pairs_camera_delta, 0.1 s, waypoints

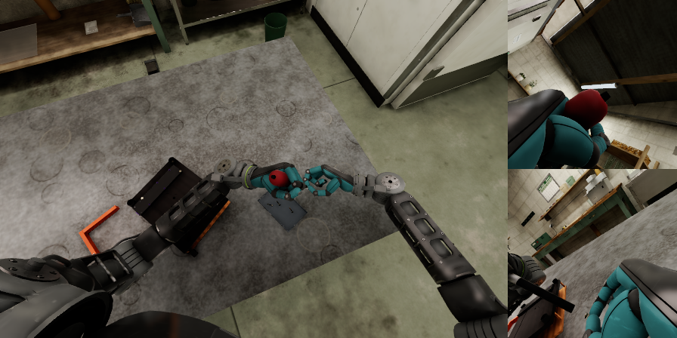R 157 60 650, -86 49 15, -41 -83 37, 0, tips 18 41 106, 19 53 107, 6 45 63, -10 44 56. L 99 71 451, 53 70 -49, -65 70 29, 0, tips 35 -62 103, 20 -36 70, 5 -35 69, -9 -31 64. Base. Camera 737, 0 -36 -93

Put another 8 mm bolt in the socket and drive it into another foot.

R: position x=+0 y=+0 z=+0 rotation rx=-2.5 ry=-0.9 rz=-3.9 grip=+1 thumb thumb_x=+0 thumb_y=+6 thumb_z=-3 index index_x=+1 index_y=-5 index_z=-2 middle middle_x=+0 middle_y=+0 middle_z=+0 ring ring_x=+0 ring_y=+0 ring_z=+0 | L: position x=+0 y=+0 z=-1 rotation rx=+0.4 ry=-0.1 rz=+0.1 thumb thumb_x=+0 thumb_y=-1 thumb_z=+0 index index_x=+1 index_y=-10 index_z=-15 middle middle_x=+0 middle_y=-8 middle_z=-11 ring ring_x=-1 ring_y=-10 ring_z=-9 | base forward=+0 left=+0 turn_left=+0.0
